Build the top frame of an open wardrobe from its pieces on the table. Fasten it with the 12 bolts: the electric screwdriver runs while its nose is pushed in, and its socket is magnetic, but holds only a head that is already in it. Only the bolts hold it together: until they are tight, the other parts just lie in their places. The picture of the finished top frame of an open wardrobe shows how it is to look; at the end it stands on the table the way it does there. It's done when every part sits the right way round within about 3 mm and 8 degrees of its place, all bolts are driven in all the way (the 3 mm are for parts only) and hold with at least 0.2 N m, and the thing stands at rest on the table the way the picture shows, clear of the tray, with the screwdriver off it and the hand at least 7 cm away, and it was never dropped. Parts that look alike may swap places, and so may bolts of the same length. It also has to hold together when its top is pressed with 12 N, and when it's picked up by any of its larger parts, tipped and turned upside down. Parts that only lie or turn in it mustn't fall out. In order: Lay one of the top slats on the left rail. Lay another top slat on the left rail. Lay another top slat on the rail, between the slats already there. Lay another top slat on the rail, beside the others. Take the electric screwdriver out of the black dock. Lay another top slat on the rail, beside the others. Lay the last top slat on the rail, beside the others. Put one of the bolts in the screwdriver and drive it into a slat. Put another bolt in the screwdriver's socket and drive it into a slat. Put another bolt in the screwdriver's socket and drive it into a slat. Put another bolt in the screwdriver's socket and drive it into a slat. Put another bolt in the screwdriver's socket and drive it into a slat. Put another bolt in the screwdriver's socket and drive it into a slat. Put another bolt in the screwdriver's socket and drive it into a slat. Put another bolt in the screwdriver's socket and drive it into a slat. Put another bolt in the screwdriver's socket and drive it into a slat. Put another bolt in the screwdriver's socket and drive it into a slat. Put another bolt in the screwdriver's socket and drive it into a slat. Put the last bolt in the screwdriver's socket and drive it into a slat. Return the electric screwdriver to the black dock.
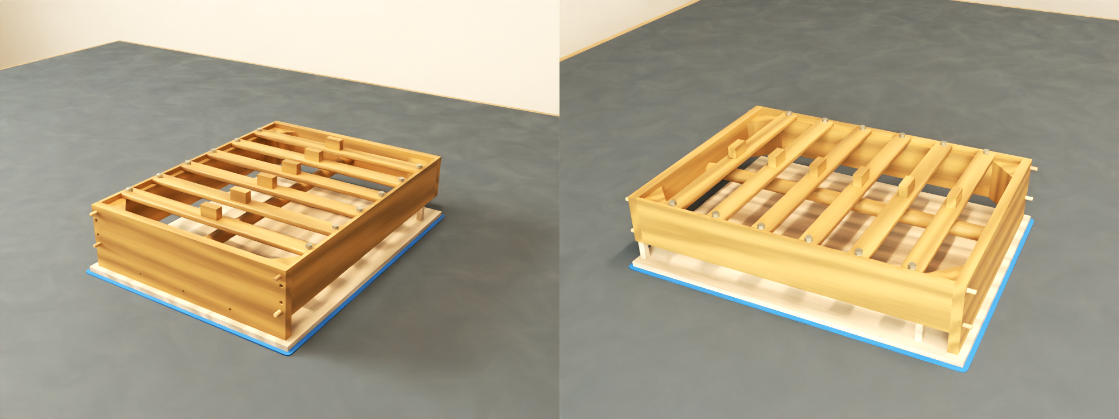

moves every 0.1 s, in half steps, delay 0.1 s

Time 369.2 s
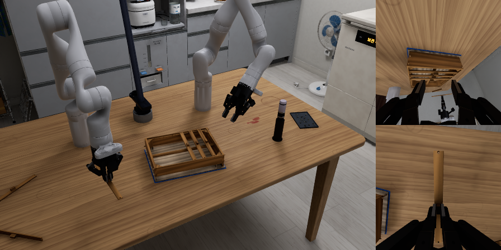C533 R429703487499600502415500447007e394573534 L546697575452573451560487421052e556569637

R574498580502512501500 L577502543480462512500
R575498579502514501500 L577500543478462515500
R577500579502514501500 L579500544477464517500
R576500581503514499500 L579500544476466519500
R576500581503514499500 L577500543474468522500
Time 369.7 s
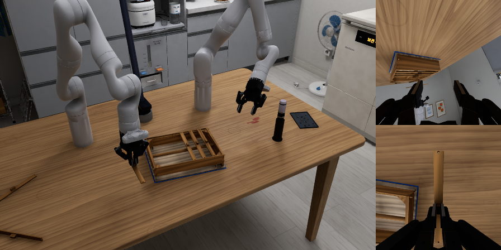C533 R449702508499600503409500458007e404572543 L566697586465555424584484449061e575577650

R576500581502512501500 L577500543474470522500e598570575
R576500581502510501500 L579502544474474522500
R574502580501510498500e537506523 L579500544475480520500
R575502579501510498500 L578500545478484520500
R576502581502508501500 L576500545481486517500
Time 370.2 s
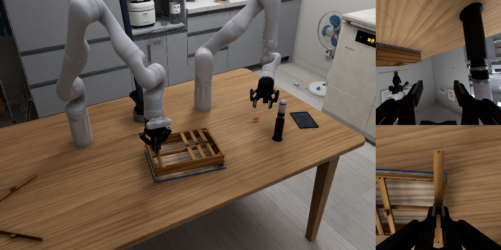C533 R469703529499600504405500468007e415573551 L587697598475531408596492472061e596594669

R574506578502506501500 L575504537485490515500
R567514569 L577506527486492513500
R550522553501502498500 L563508505490494510500
R539522538501502498500 L545508484492496507500
R522522519 L523508467494498503500
